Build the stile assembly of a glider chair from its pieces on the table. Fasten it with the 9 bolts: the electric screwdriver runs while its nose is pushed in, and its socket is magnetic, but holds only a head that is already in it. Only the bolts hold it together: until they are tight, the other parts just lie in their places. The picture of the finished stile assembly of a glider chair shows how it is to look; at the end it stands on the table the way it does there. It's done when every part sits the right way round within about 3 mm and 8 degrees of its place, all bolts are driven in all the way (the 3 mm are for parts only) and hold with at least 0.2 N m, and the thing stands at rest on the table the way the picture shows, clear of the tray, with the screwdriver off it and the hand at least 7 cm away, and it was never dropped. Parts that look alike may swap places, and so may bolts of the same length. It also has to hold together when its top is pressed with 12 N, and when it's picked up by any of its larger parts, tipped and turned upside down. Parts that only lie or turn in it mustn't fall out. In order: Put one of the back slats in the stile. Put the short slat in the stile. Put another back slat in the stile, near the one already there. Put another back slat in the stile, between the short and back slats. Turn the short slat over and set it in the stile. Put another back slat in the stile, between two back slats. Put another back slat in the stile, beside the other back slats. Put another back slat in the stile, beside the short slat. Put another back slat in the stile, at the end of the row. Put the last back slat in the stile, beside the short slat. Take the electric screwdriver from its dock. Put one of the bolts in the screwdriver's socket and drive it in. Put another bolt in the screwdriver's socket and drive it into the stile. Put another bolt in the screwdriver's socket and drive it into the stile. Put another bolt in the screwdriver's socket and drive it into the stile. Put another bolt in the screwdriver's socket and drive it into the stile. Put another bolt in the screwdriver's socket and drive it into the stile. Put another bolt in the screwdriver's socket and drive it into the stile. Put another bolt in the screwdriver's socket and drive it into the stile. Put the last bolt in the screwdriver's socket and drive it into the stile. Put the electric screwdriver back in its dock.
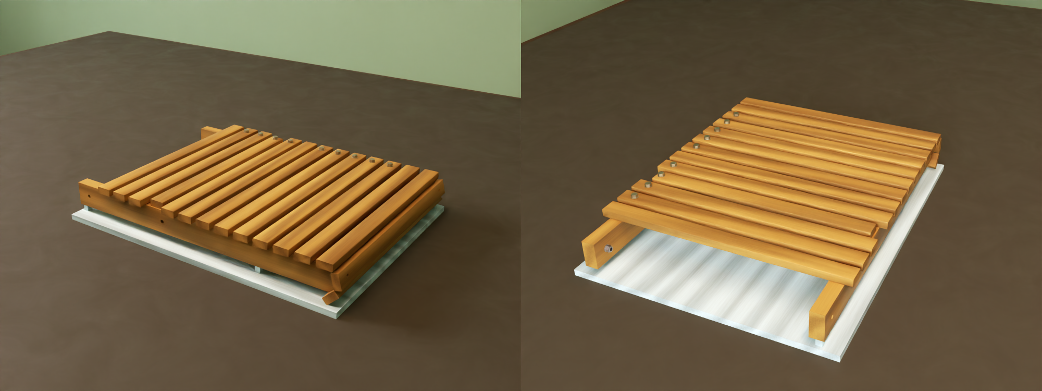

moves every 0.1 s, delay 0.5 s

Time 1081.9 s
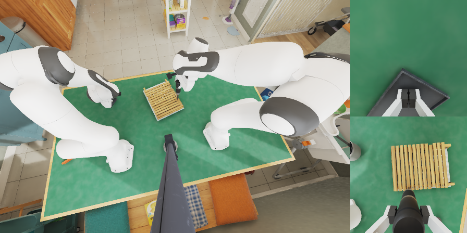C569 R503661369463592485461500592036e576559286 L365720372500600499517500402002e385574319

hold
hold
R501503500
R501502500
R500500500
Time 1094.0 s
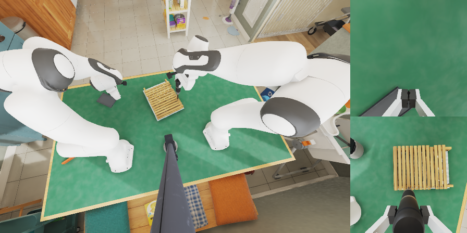C569 R503659368464592483457500590036e577560285 L389707378519597483552475418002e394568312

L534494509488486496500
L534494509488486496500
L535494509487486496500e508509512
L535495509486487497500
L534495509486488497500
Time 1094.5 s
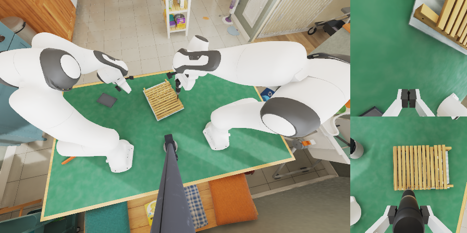C569 R503659368464592483457499590036e577560285 L408703383533590471569456443002e396571317

L534495509486488498500
L534495509486488498500
L535495508485488498500
L534494509485488498500
L535494509484489499500
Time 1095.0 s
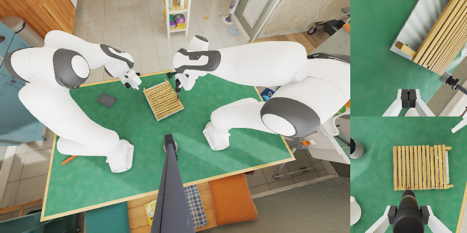C569 R503659368464592483457499590036e577560285 L427700387547579460577442475002e400576323

L535494509484490499500
L535495509484490499500
L534494509483491499500
R500495500 L534494509483491499500
R500487500 L535494509483492500500
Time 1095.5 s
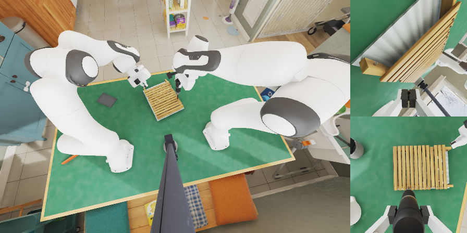C569 R503659368464592483457499590036e577560285 L446697392558566452578438509002e403582331

R500478501 L534493509483492500500
R500472503e502504487 L534494509482493500500
R501470510500497500500 L534494509482493500500
R501470520500494500500 L535495508482494500500
R501470531500492500500 L534495510482494501500
